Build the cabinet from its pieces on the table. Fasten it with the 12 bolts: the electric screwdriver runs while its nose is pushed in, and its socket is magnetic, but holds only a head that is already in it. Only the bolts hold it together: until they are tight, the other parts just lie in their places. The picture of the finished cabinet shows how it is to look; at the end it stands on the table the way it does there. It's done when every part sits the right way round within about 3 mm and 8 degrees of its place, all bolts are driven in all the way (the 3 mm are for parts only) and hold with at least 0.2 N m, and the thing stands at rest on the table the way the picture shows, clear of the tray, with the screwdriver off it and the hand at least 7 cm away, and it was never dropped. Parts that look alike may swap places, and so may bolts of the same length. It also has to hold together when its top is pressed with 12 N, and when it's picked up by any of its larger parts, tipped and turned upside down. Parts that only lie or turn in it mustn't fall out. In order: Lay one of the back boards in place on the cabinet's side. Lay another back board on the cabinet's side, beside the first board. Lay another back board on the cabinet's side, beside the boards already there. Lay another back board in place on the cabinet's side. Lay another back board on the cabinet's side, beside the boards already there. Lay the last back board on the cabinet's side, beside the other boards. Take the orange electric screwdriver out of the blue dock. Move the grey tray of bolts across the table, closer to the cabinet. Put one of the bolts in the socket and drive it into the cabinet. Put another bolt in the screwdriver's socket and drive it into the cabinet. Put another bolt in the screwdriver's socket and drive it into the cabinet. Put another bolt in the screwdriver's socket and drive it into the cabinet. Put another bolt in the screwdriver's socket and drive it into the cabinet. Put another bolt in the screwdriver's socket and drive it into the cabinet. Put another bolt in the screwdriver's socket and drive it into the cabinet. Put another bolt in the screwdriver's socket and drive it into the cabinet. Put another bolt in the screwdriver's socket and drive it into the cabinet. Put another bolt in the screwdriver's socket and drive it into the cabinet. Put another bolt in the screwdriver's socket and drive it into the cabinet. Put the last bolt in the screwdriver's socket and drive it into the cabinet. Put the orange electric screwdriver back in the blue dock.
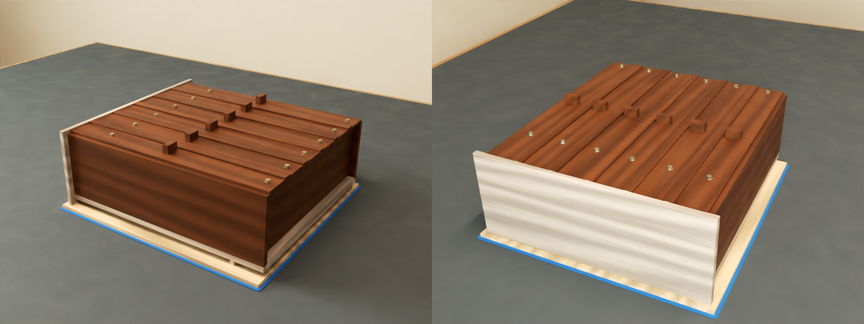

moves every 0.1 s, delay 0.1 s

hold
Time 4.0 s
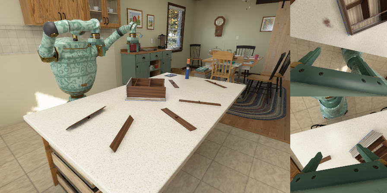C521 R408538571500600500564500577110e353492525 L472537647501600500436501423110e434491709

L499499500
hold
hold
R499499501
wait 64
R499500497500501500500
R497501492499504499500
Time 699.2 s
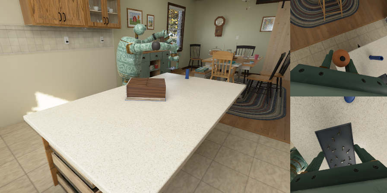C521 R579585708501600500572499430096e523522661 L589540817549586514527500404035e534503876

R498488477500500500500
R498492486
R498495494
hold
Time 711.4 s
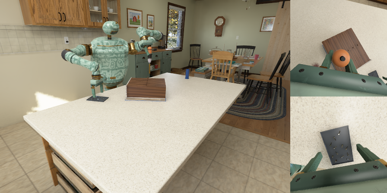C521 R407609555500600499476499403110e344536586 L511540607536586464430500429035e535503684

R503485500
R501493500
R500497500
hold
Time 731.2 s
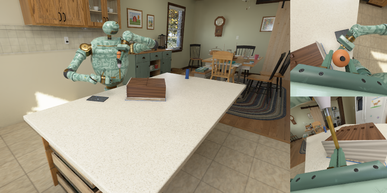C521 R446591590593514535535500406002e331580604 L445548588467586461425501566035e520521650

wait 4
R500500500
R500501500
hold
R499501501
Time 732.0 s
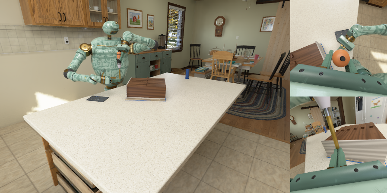C521 R446591589593513535535500406002e332581605 L445549588467586461425501566035e520521650

R499500501
hold
hold
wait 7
R500501501500500501514
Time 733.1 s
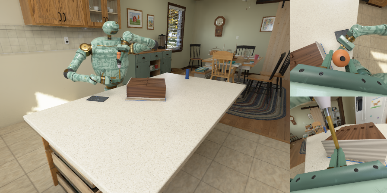C521 R446591589593513535535500406002e331581605 L445549588467586461425501566035e520521650

R500501501500500501512
hold
hold
R499499500 L500498501500499500500
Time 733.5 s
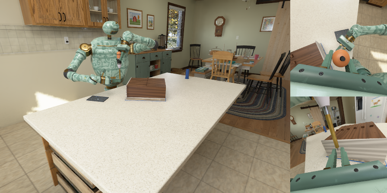C521 R446592589593514535535500406014e331580605 L445548588467586461425500566035e520521650

R497500499 L503495502500496500500
R494501498502500502500 L509491504499491500500
R489504496507502506500 L521487507499485500500
R486506492512504512500 L533486510498479500500
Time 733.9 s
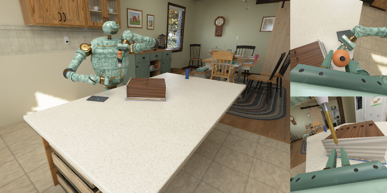C521 R443593588593516534534506406014e329579604 L449545590472586456417501555035e522517654

R484507488519506519500 L543490513498475500500
R483506486524508523500 L549494515498472500500
R483506486527511526500 L553497515498470500500
R482507486527513527500 L553498515498470500500
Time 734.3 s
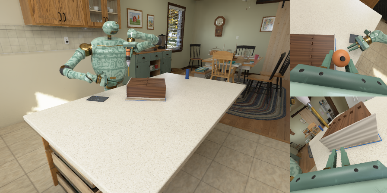C521 R436596582588534532514546412014e325570600 L470543595492584446402502517035e531512667

R482507486527515527500 L553498515499470499500
R482506485526517526500 L553498515499468499500
R482507485525519526500 L553498514498468498500
R482508485524521526500e500474491 L554499513498468498500
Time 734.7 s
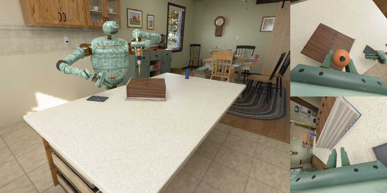C521 R428599576579554529471574439014e323559596 L493543601518582446404502471035e535509679

R482507484523523526500 L555499514498467498500
R482506485521524525500 L555498514499467498500
R481506485519526524500 L556498513499466498500
R481506485518528523500 L554499512499468497500
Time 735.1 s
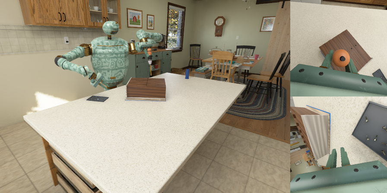C521 R420603569565572523430569482014e323549593 L517543606544580460429503429035e537507685

R481506485517529523500 L549501511500471497500
R481505486516530522500 L542505510500475498500
R481505486514532522500 L530507507500482498500
R481505485512533522500 L517508504500490498500
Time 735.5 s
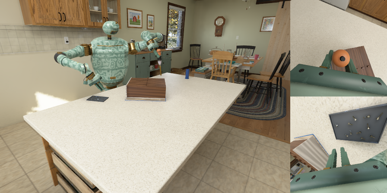C521 R412605563548586517415541533014e325543591 L535545609557579478459504409035e537507686

R480504485510534521500 L507507502500495499500
R480504485509534519500 L501505501
R480505485507535518500
R482506486505536518500
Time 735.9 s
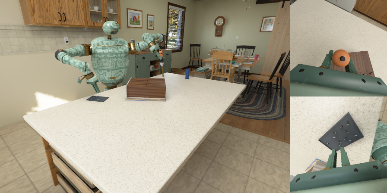C521 R403608556528595510437511577014e329538589 L537548610559579481463504407035e537507685

R484506487502536518500 L499498501
R486508489501535516500e515491496
R490511493499533514500
R494511496498528512500
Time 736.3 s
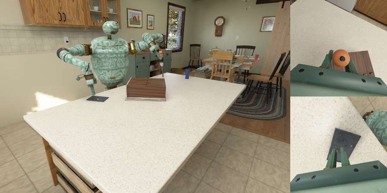C521 R398611551508600503483498598014e335535587 L537548610559579481463504407035e537507685

R496509498498521508500
R498506500499512505500
hold
R500500501500501501500
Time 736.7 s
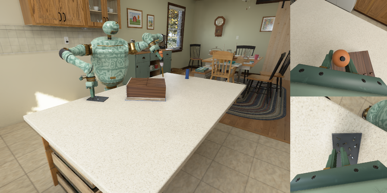C521 R397614551500600501504499600014e339536587 L537548610559579481463504407035e537507685

hold
hold
hold
hold
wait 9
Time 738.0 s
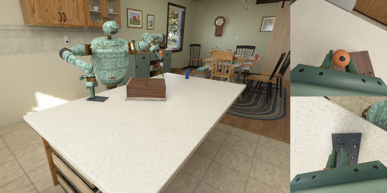C521 R397614551499600501504499600014e339536587 L537548610559579481463504407035e537507685

hold
hold
hold
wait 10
L500500501
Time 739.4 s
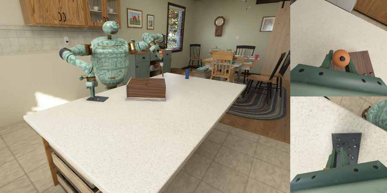C521 R397614551499600501504499600014e339536587 L537548610559579481463504407035e537507685

L501501501500500499500
L501502501
L500502501
hold
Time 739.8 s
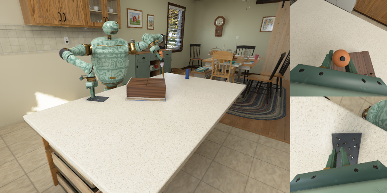C521 R397615551499600501504499600014e339536587 L537549610559578481463505407035e537508685

L499500501
hold
L499500501
hold
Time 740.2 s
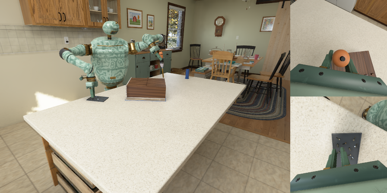C521 R397614551499600501504499600014e339535587 L537550610559578481463505407035e537508685

hold
L500500501
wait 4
L500499501
L499495501
L498493501
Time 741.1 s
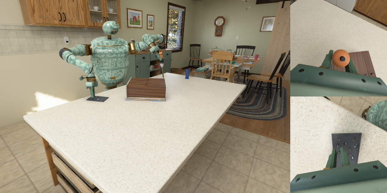C521 R397615551499600501504499600014e339536587 L537550610559578481463505407035e537508685

L498497500
L499502500
L500503501
L499502501
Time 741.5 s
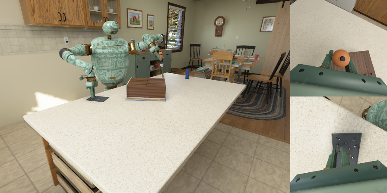C521 R397614551499600501504499600014e339535587 L537550610559578480463505407035e537508685

hold
L498501501
L498500501
hold
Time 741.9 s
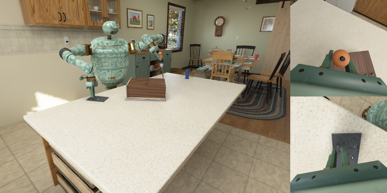C521 R397615551499600501504499600014e339536587 L536550610560577480463505407035e537508685

L501500501500500503500
L504499501500500504500
L505498500500500505500
L507498499500500505500
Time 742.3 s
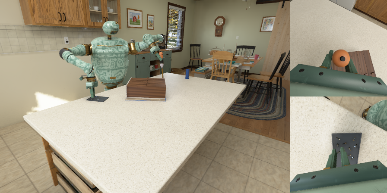C521 R397614551499600501504499600014e339536587 L538550610556581481463503407035e538509686

L508499500500501506500
L508500501500500506500
L507500501500500505500
L505499500500500503500
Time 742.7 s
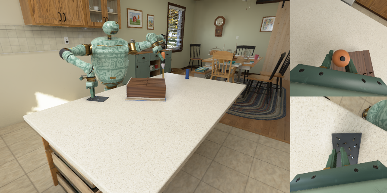C521 R397614551499600501504499600014e339535587 L542551610549585481462501407035e539511688

L503499500500500502500
L501499501
hold
hold
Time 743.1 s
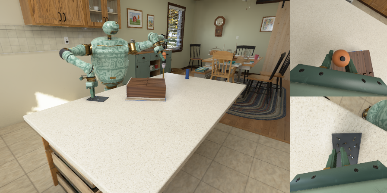C521 R397614551499600501504499600014e339535587 L542551609547586481462500407035e539512688

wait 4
L499499501
L498500501
L498501500
hold
L499500499
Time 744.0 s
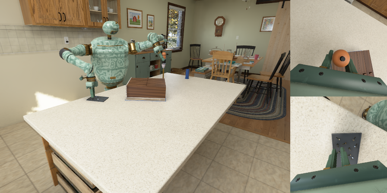C521 R397614551499600501504499600014e339535587 L542551609548586481462500407035e539512688

L499500499
hold
L499500501
L500500502
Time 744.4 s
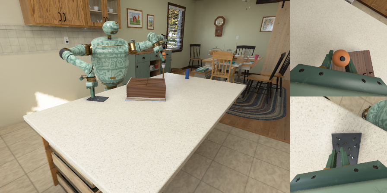C521 R397614551499600501504499600014e339536587 L542551609548586482462501407035e539511688

L500500503
L499499503
L499499503
L500500502
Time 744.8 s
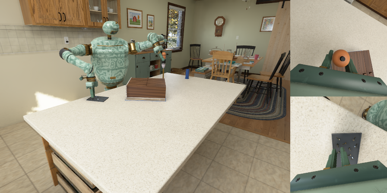C521 R397615551499600501504499600014e339536587 L542551610548585480462500407035e539512689

hold
L501499500
hold
hold
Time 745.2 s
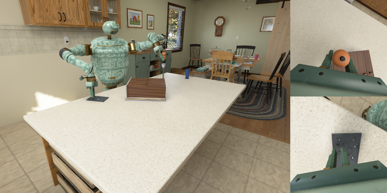C521 R397614551499600501504499600014e339536587 L542551610547586481463500407035e539512689

hold
hold
hold
Le502508497
L500500500
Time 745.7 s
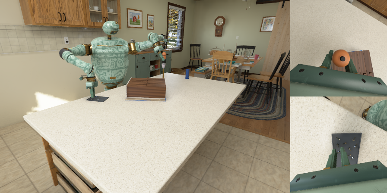C521 R397615551499600501504499600014e339535587 L542551610548586481462500407035e540513688

L500502501
L499503501
hold
L500503500
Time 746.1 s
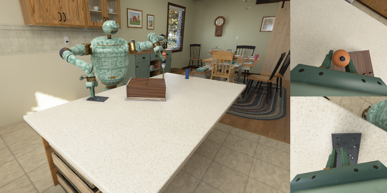C521 R397615551499600501504499600014e339535587 L542552610548586480463500407035e540514688

L500503501
L500504501
hold
hold
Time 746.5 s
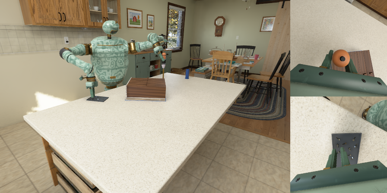C521 R397614551499600501504499600014e339535587 L542552610548586480463500407035e540515688

L500504501
hold
hold
L500504500
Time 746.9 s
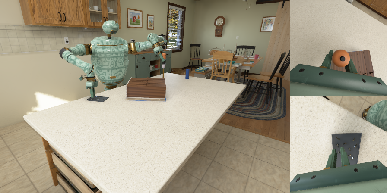C521 R397614551499600501504499600014e339535587 L542552610548585480462500407035e540515688

hold
hold
hold
hold
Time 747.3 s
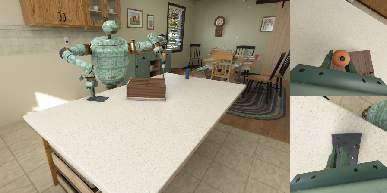C521 R397614551499600501504499600014e339535587 L542553610548585481463500407035e540515688

Le501505499
L500504501
hold
R500499500
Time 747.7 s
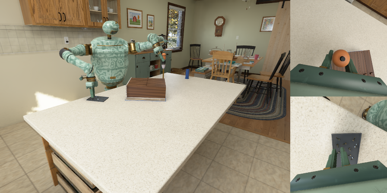C521 R397615551499600501504499600014e339535587 L542553610548585481462500407035e540516688

hold
L500505500
hold
L500504501
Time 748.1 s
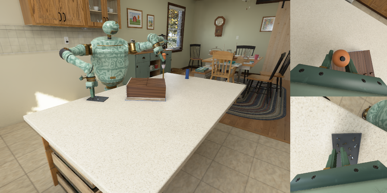C521 R396614551499600501504499600014e339535587 L542553610548585481463500407035e540516688

hold
L500505501
hold
hold
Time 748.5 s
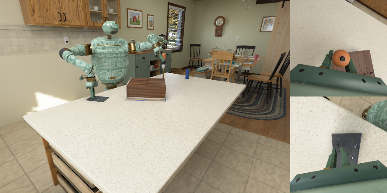C521 R396614551499600501504499600014e339535587 L542553610548585480463500407035e540516688

hold
hold
hold
L500505501
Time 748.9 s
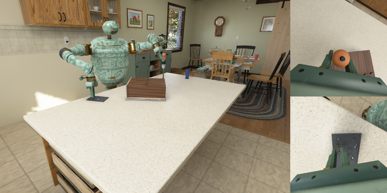C521 R396614551499600501504499600014e339535587 L542553610548585480462500407035e540516688

hold
hold
hold
hold
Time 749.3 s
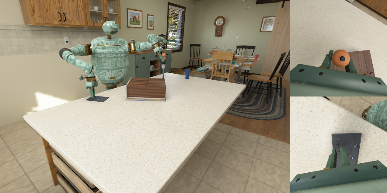C521 R396614551499600501504499600014e339535587 L542553610548585480462500407035e540516688

L500505500
hold
hold
hold
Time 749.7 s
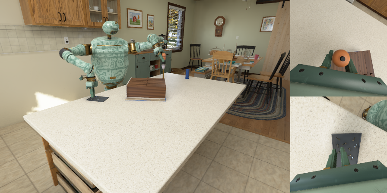C521 R396614551500600501504499600014e339535587 L542553610548585481463500407035e540516688

hold
hold
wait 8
R500502500500500500496
R500505500
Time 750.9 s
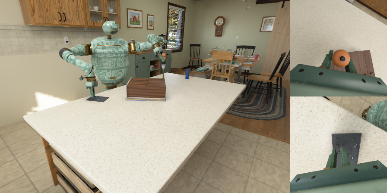C521 R396614551500600501504499600014e339536587 L542553610548585480463500407035e540516688

R501508500
R502510499
R501510499
R501508500
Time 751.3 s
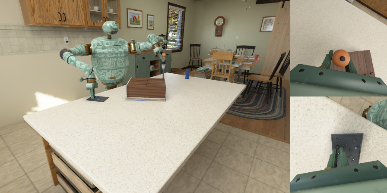C521 R397618550499600501504499600010e340538587 L542553610548585480463500407035e540516688

R501506501499499500503
R501503501499499500503
R500502500500500500497
R500501500
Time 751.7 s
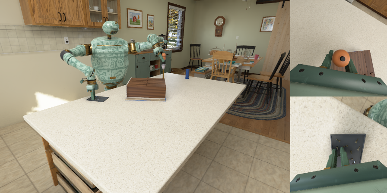C521 R397620551500600500503500600013e341539587 L542553610548585480462500407035e540516688

R500501500500500500497
hold
R500501500500500500497
hold
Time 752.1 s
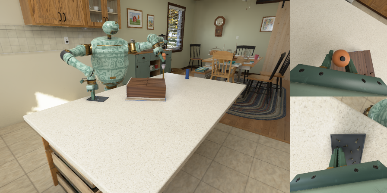C521 R397620551500600500504500600002e340539587 L542553610548585480463500407035e540516688

hold
R500501500500500500506
hold
hold
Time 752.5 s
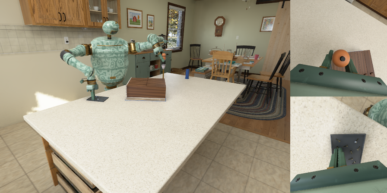C521 R397620551500600500504500600002e340539587 L542553610548585480462500407035e540516688

hold
hold
hold
hold
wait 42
